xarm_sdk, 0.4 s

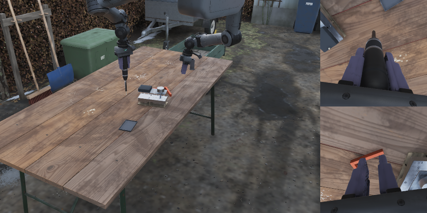R 414 -289 184, 11 14 -98, -77 64 0, 20. L 455 182 332, 0 0 -100, 17 98 0, 33. Base. Camera -906 1152 975, 64 -59 -48, -68 -74 0
right.set_servo_cartesian([413.8, -289.4, 183.8, 179.8, 10.1, -130.0])
right.set_gripper_position(180)
left.set_servo_cartesian([455.2, 182.0, 332.1, -179.8, 0.1, 170.1])
left.set_gripper_position(300)
base.move(0.0, 0.0, 0.0)

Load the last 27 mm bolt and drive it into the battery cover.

right.set_servo_cartesian([412.8, -288.7, 183.3, 179.8, 10.1, -130.1])
left.set_servo_cartesian([454.3, 182.5, 333.0, -179.9, 0.2, 170.1])
left.set_gripper_position(3)
base.move(1.6, -76.9, -10.0)
